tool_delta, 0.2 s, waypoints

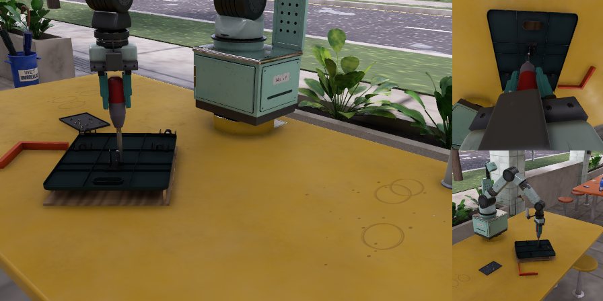R -230 288 935, 0 100 0, -97 0 -26, 35. Camera 479, 1 39 92, 100 -2 0

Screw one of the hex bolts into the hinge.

R500500500500500500490
